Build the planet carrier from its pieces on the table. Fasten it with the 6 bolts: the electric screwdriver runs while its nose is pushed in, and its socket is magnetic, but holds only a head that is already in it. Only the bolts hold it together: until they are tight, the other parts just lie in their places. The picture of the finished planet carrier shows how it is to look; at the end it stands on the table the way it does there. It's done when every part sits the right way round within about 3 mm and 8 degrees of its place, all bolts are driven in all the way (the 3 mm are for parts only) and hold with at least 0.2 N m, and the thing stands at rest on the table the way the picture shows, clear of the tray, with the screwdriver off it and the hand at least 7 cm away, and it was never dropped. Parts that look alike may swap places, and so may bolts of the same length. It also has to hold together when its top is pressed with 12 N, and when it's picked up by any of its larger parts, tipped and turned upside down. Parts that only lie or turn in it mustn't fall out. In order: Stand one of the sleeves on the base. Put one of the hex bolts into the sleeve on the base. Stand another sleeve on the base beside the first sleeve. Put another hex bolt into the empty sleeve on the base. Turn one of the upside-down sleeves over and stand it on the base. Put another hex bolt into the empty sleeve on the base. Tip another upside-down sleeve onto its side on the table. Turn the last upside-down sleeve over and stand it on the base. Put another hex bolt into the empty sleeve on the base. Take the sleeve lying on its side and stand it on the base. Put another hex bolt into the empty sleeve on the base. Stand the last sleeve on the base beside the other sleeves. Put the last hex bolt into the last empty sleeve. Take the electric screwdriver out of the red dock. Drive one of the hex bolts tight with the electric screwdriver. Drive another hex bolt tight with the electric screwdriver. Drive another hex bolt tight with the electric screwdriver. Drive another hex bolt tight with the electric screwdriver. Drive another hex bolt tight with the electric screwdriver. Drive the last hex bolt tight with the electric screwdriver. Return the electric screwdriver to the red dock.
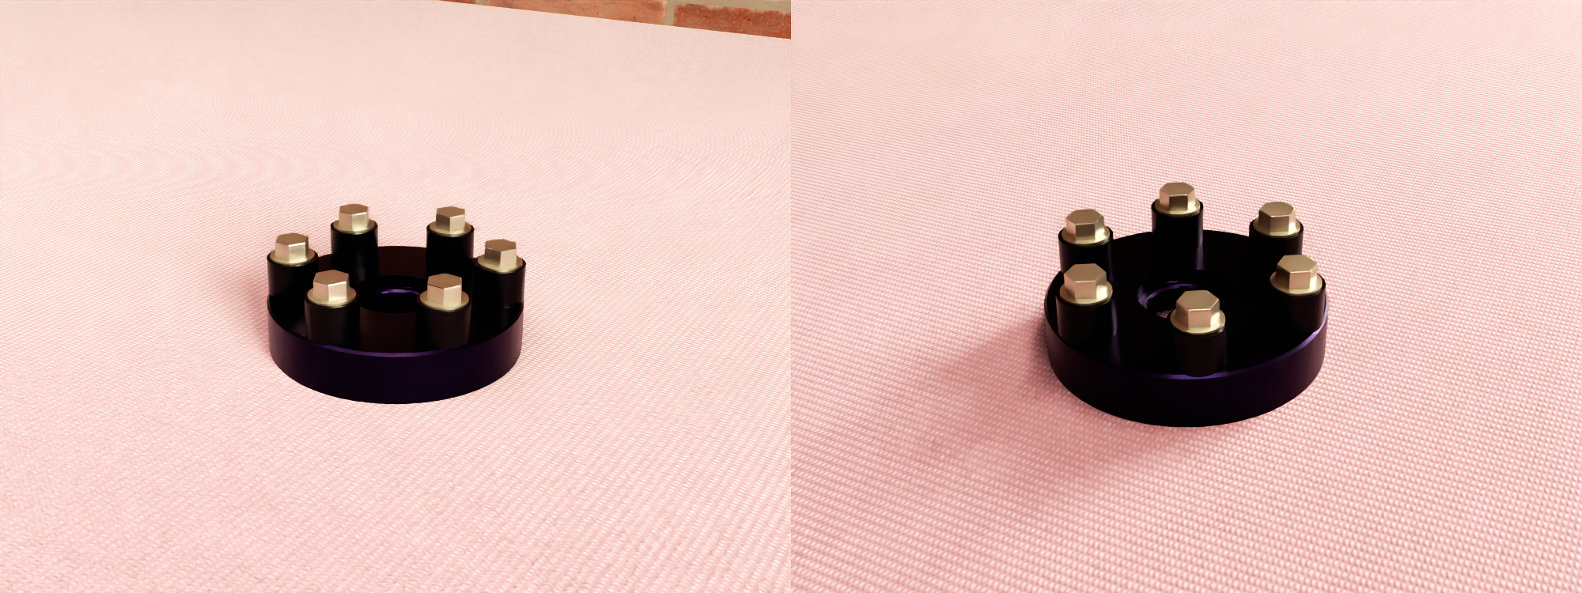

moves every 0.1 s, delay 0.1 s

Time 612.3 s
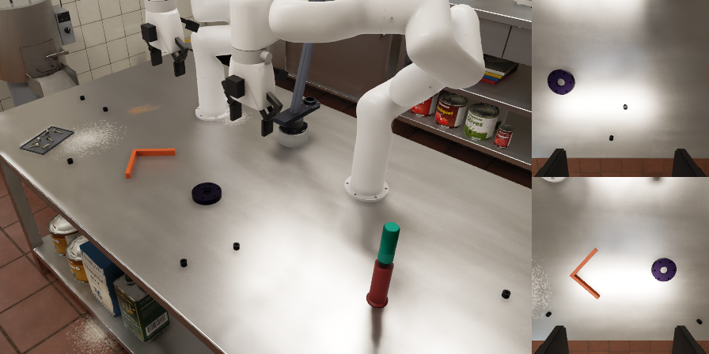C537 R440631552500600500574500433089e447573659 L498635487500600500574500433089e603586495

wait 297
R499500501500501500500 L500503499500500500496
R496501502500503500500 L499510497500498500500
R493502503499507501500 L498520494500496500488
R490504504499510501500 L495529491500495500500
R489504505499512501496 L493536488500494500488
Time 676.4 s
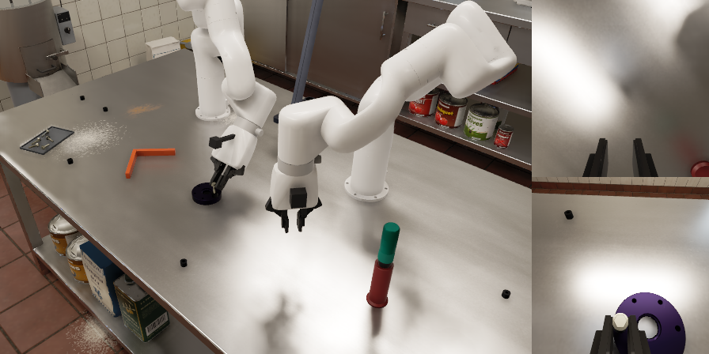C537 R472699519455570444422500562013e461579610 L522683460500600500599500514024e613587503

R500501500
R500502500
R500502500
R499504500
R499505499
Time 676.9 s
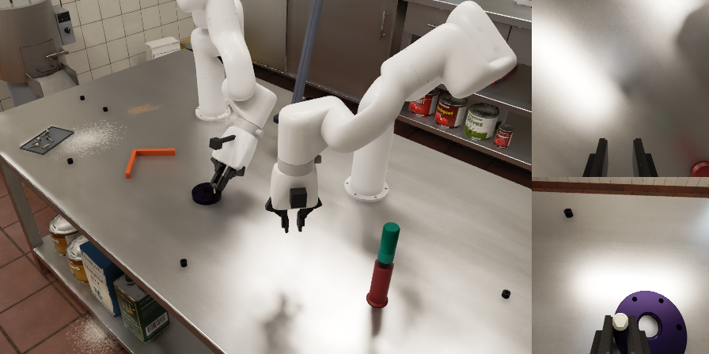C537 R473700519455570444422500562013e461579609 L522683460500600500599500514024e613587503

R499506499
R500504499
R500503500
hold
hold
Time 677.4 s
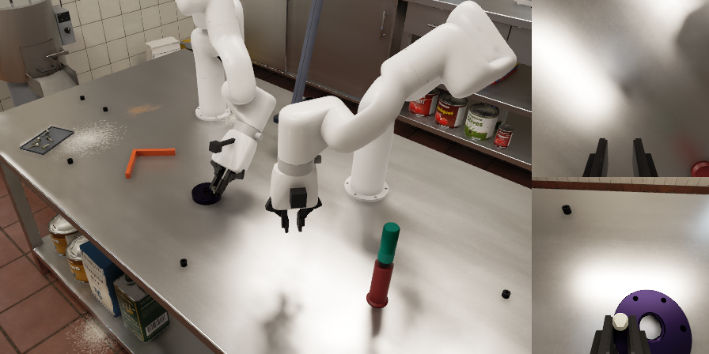C537 R472702519455570444422500562013e461580607 L522683460500600500599500514024e613587503

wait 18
R500500500500500500514
R500500500500500500505
hold
hold
hold
R500494500
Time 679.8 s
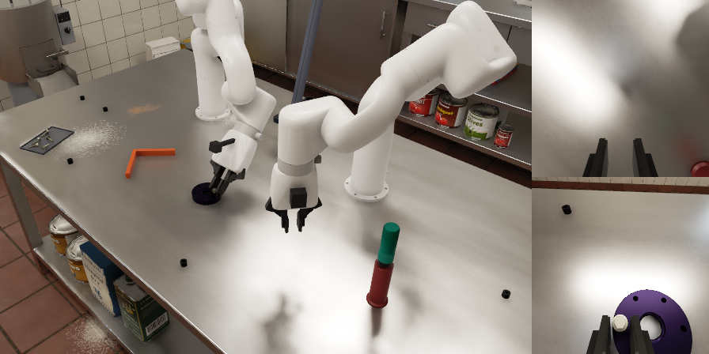C537 R472702519455570444422500562018e461580607 L522683460500600500599500514024e613587503

R500485500
R497476501500500499500
R491474505501500499504
R478476513502500498500
R467481523504500497500
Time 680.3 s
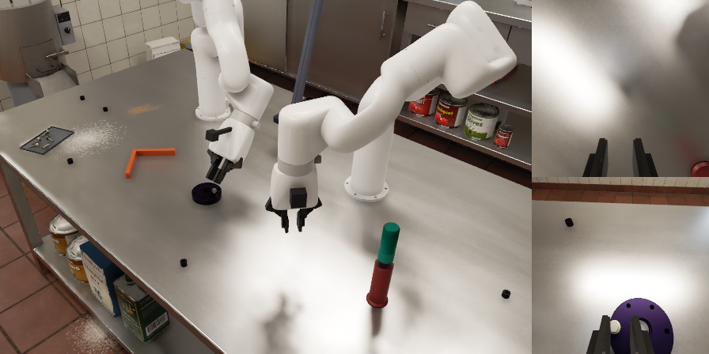C537 R470693520456571444422500562018e460577614 L522683460500600500599500514024e613587503

R456486531504500497500
R455490532504500496500
R451494534505500496500
R454492531505500496500
R454494531506500496500
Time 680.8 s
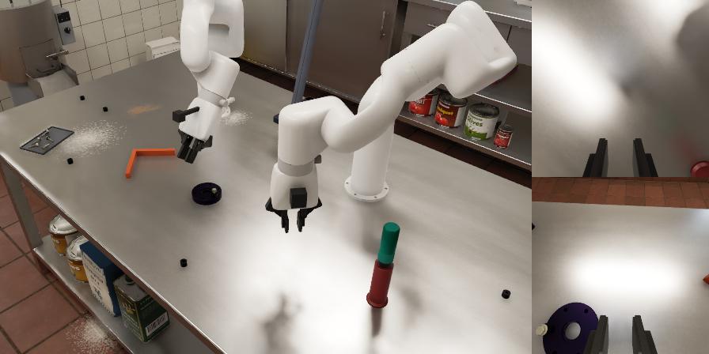C537 R446686537461578451421500562022e456571639 L522683460500600500599500514024e613587503

R452495532505501495500
R452497534505501495500
R454495535505500496500
R453495535505500496500
R453496536505500496504e494505531
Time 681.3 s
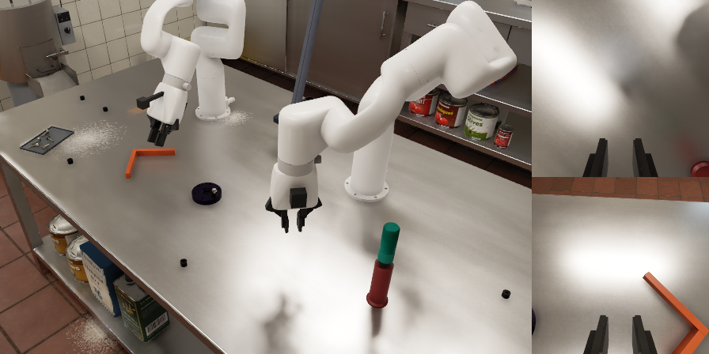C537 R424684552466584457422500562022e456571651 L522683460500600500599500514024e613587503

R454497537505500496500
R458497537505500496500
R457498538505500496500
R456499538505500496500
R456500540505500496500e492511527
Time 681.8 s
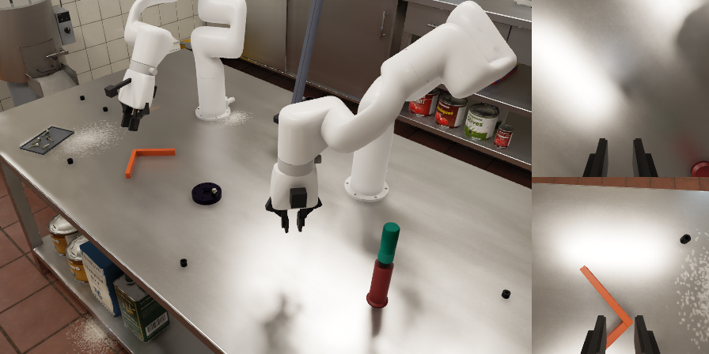C537 R400682571473590465422501562026e453575668 L522683460500600500599500514024e613587503

R459500540505500496500
R461500540506500496503
R461500540506500497503
R461502542505500497503e496506511
R463504544505500496500
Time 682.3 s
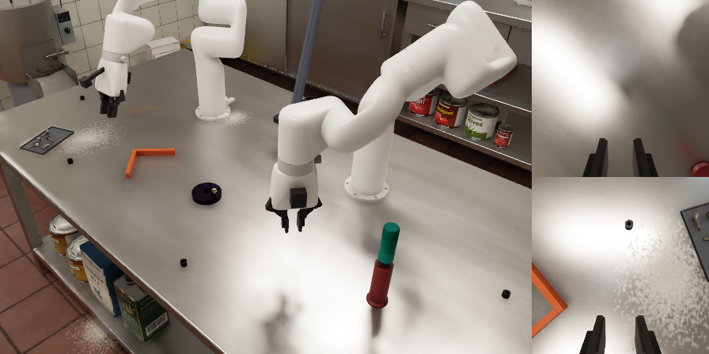C537 R379683591480594473421500562030e450580679 L522683460500600500599500514024e613587503

R464505546505500496500
R468507548506500496500
R468507551506501496500e493503503
R469506550505501497500
R470507550505501497503
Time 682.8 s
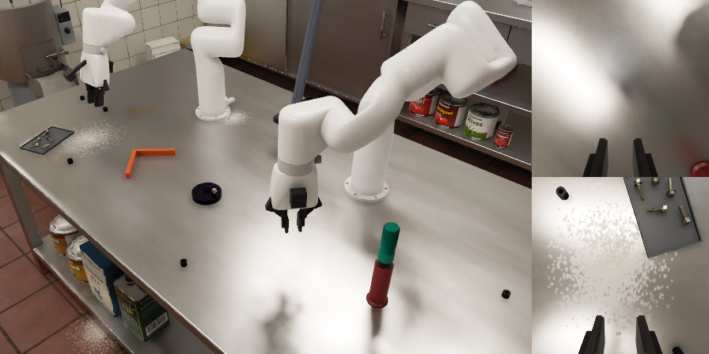C537 R361686615487597482421501562029e446583682 L522683460500600500599500514024e613587503

R473508548505500496503
R471508550505500496503e484505502
R470508551505500496500
R470508550506500497497
R471508548506500497500
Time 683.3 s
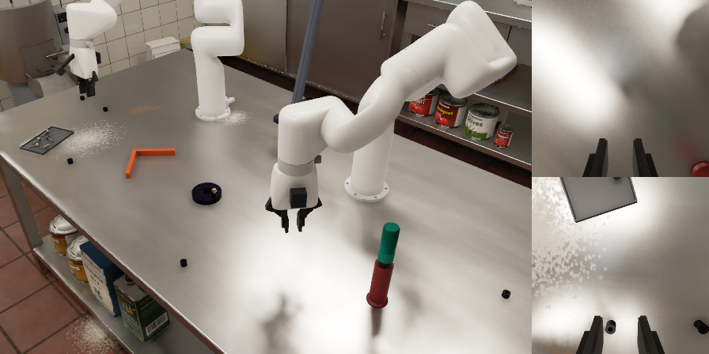C537 R345690641493599490422501562032e439585683 L522683460500600500599500514024e613587503

R471510548505500497500
R473511546504500496500
R477511538504500497500
R481509529504500498500
R487508518
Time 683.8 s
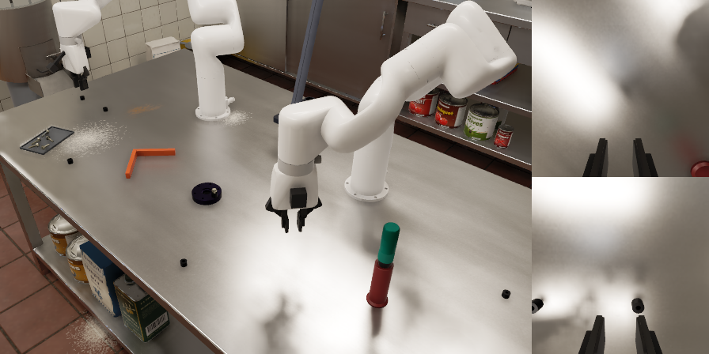C537 R331695663499600498421501562029e427592687 L522683460500600500599500514024e613587503

R492507511
R497505504501500500500
R499502501
hold
hold
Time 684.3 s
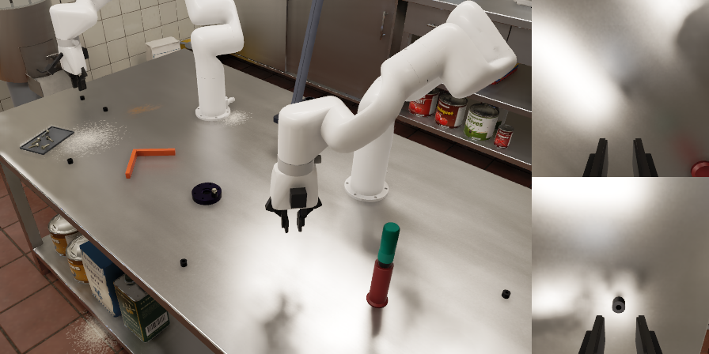C537 R328698667500600500421500562029e424596688 L522683460500600500599500514024e613587503

hold
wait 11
R500502500
R500508499
R501514498
R502517497
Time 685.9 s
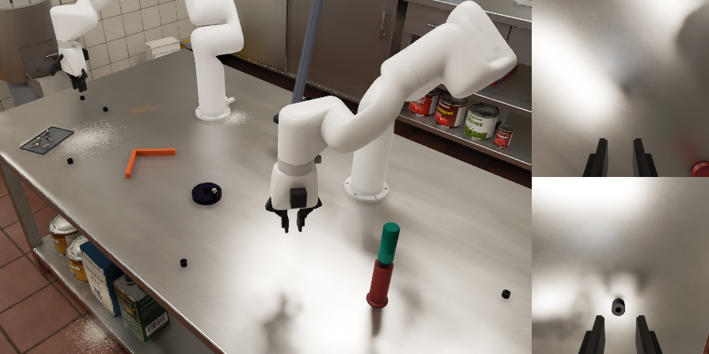C537 R328700667500600500421500562029e423596688 L522683460500600500599500514024e613587503

R501516498
R500513499
R499510500
R500509501
R499507500
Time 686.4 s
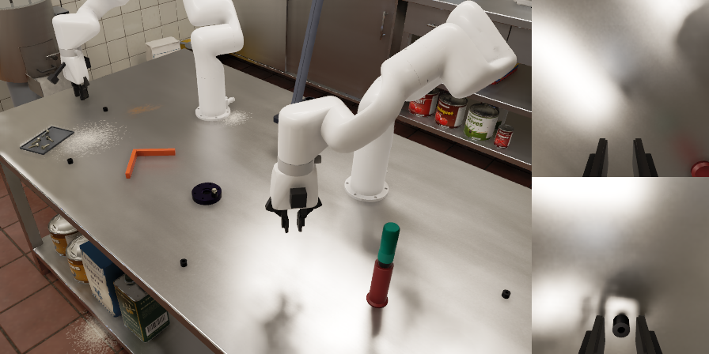C537 R328707667500600500422500562029e421599690 L522683460500600500599500514024e613587503

hold
hold
hold
R500500500500500500479
hold
hold
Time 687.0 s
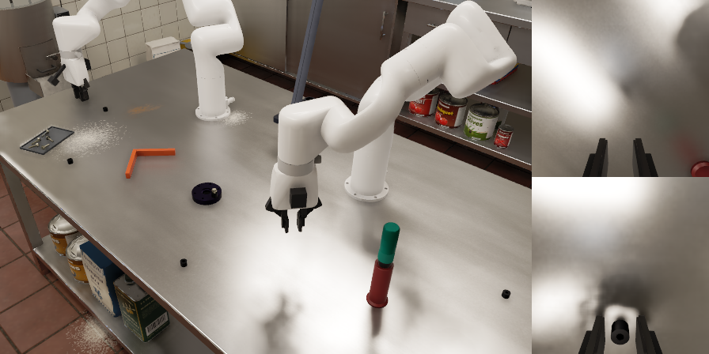C537 R328708667500600500421500562028e420600690 L522683460500600500599500514024e613587503

hold
hold
hold
hold
hold
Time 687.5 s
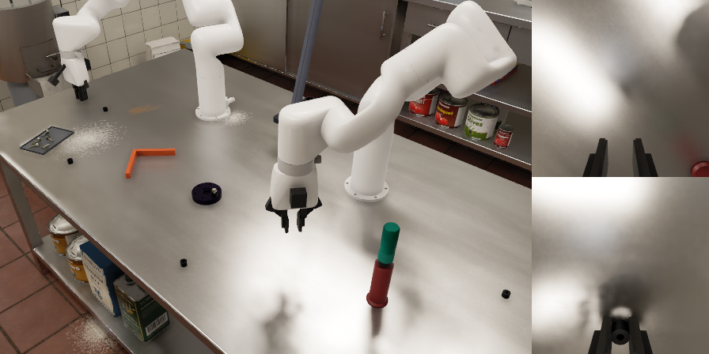C537 R328709667500600500421500562015e420600690 L522683460500600500599500514024e613587503

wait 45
R501498500
R501491499
R502482497
R506476491
R513475483
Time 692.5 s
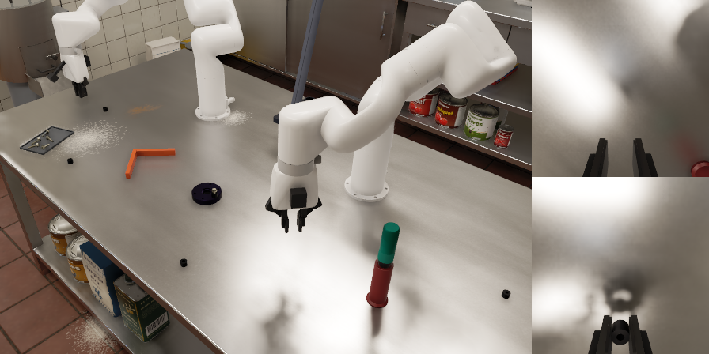C537 R329704666500600500421500562015e421598689 L522683460500600500599500514024e613587503

R521476472500501500500
R527478465
R534482461500502499500
R537486461
R538489457
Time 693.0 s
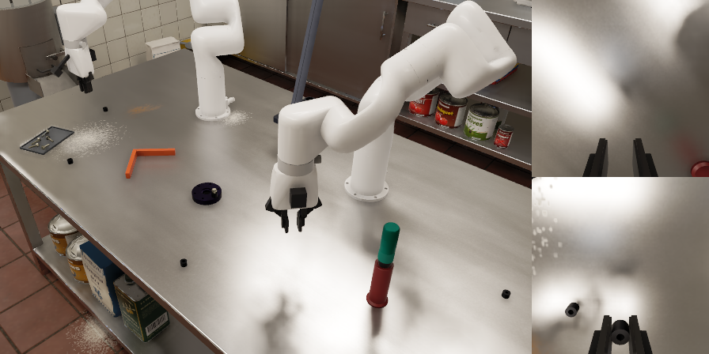C537 R342692650500600501423499564015e432587682 L522683460500600500599500514024e613587503

R537492456499501499500
R537493455499502499500
R537493457
R535493458500501500500e516498501
R535492458500501500500
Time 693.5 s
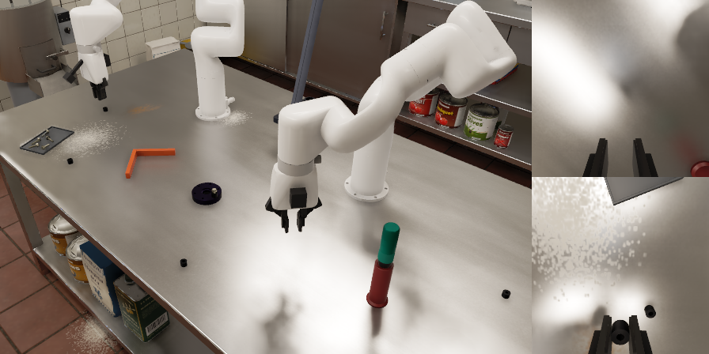C537 R362688628500600500424500565015e443579675 L522683460500600500599500514024e613587503

R534492458500502500500
R533492458
R535495457499501499500e500501502
R537497456499501499500
R536498457
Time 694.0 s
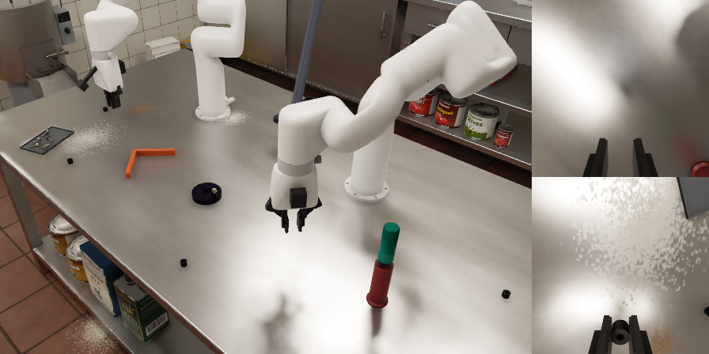C537 R381685607500600500426500567015e447579676 L522683460500600500599500514024e613587503

R536498457500501500500
R535498458500502500500e492496488
R536498458
R535499458500501499500
R536501457499501499500
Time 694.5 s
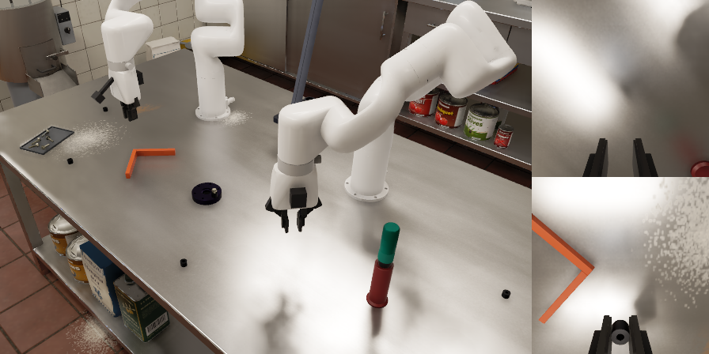C537 R400684585500600501428499569015e445577670 L522683460500600500599500514024e613587503

R534501458499502500500
R535501458
R534501456499501500500
R535503456
R536504456499501500500
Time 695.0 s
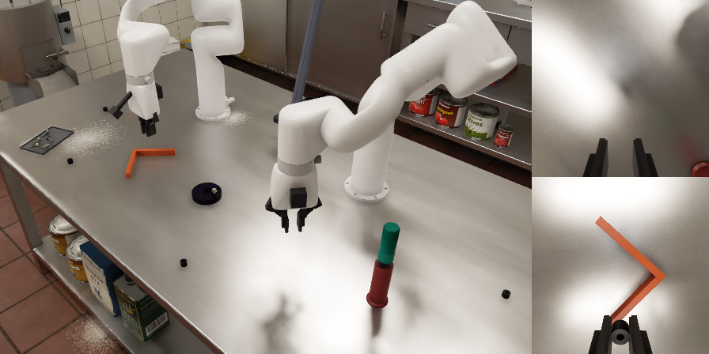C537 R419685563500600500430500571015e444573654 L522683460500600500599500514024e613587503

R536505458500501500500
R536506458500502500500
R535507458
R534508457499501500500
R532507459499501500500
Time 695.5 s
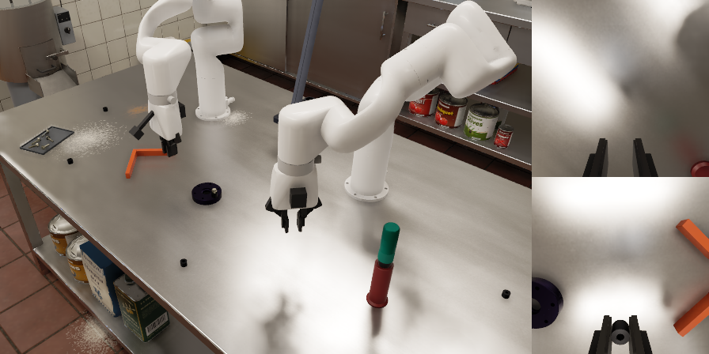C537 R438688541500600501431499572015e452572632 L522683460500600500599500514024e613587503

R534506459499501499500e524510465
R535507458499501500500
R532509460499502500500
R527511465
R523512471
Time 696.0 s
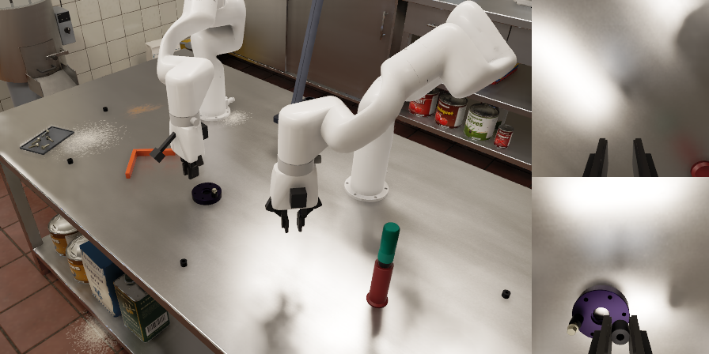C537 R456692520500600500433500574015e464578613 L522683460500600500599500514024e613587503

R516512480
R509512489
R504510495
hold
R500501500500501500500
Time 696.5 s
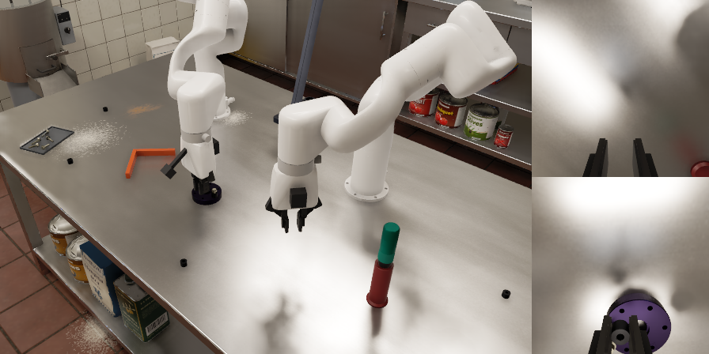C537 R462698513500600500433500574015e470584604 L522683460500600500599500514024e613587503

hold
R500500500
hold
hold
hold
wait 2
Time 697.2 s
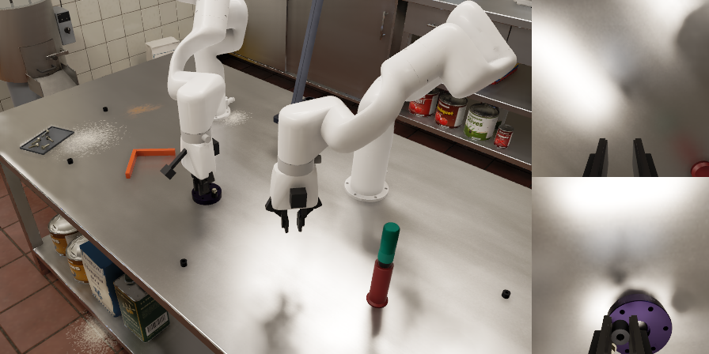C537 R462698513500600500434500575015e470584604 L522683460500600500599500514024e613587503

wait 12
R500503500
R500509500
R500513501
R500512502
R500509501
R501508501500500500515
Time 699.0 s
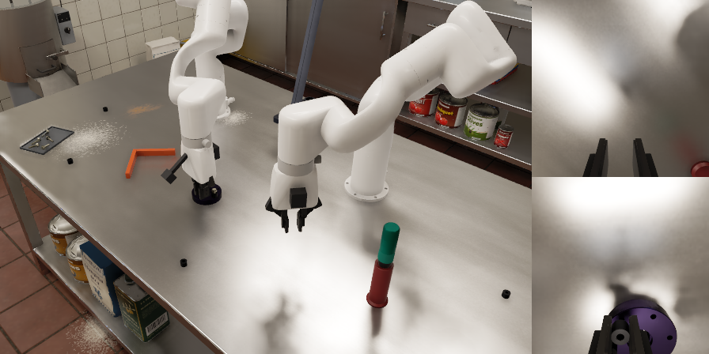C537 R462702513500600500434500575015e470585602 L522683460500600500599500514024e613587503

R501505500500500500508
hold
hold
hold
hold
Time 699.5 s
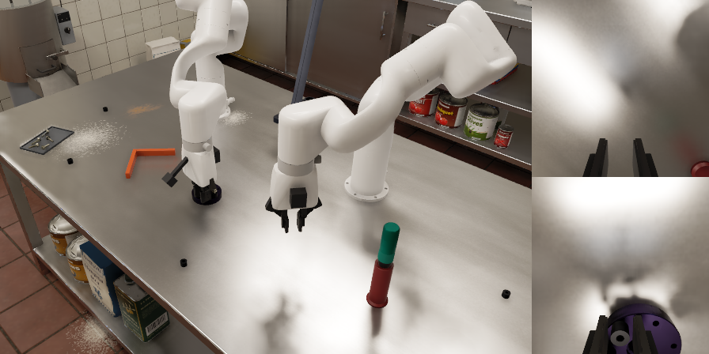C537 R462705513500600500434500575024e471586601 L522683460500600500599500514024e613587503

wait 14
R500499500
R500492500
R499484501
R495476502500501500500
R489474507501502499500
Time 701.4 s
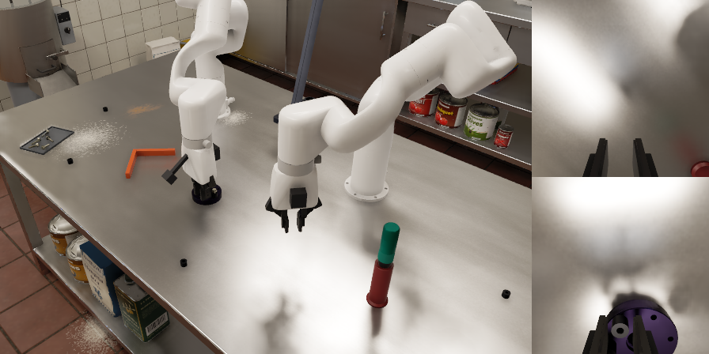C537 R462701513500600500434500575023e470585603 L522683460500600500599500514024e613587503

R477474515502506498500
R465478523503509497503
R455484527504511495500
R455486525504512494500
R450487526503513494496
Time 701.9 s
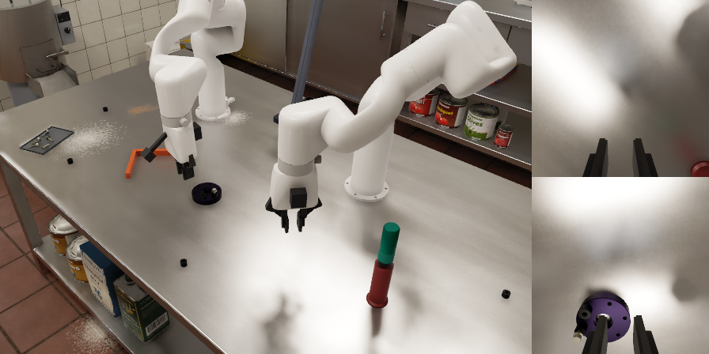C537 R449690522505600503443500582027e462578612 L522683460500600500599500514024e613587503

R451489528503513494495
R453491528503513495500
R453493528503513495500
R452495530503513494500
R451496531502513493500e491500501
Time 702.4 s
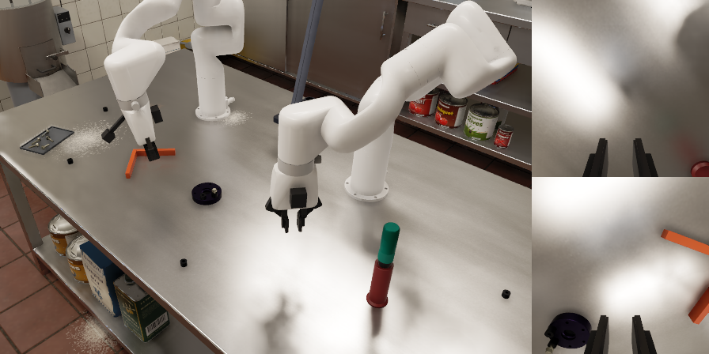C537 R424684535515599506464500593022e454575618 L522683460500600500599500514024e613587503

R452496530502513494500
R451497530502513494500
R450497528501513494500
R451498528501513493503
R451498528500513494500
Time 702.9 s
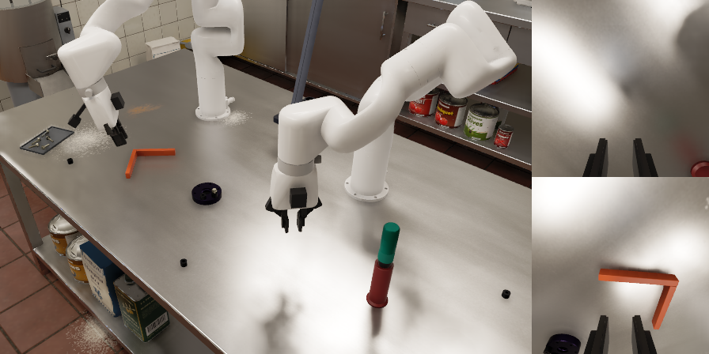C537 R398682550528596504487500599021e448576616 L522683460500600500599500514024e613587503

R452500531500513494500
R452502529500513494495
R451504529500513493500e473519478
R451506528499513493500
R451508528498513494500
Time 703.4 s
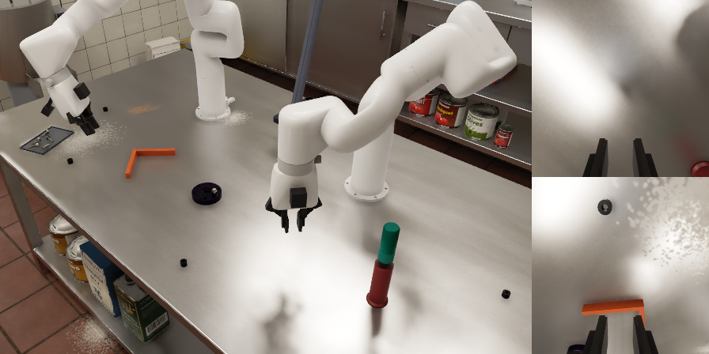C537 R372683565538592496510500599020e437583607 L522683460500600500599500514024e613587503

R451509528498513494500
R452510528498512494500
R454509529498513494500
R455509528498513494503
R455513526497513495500
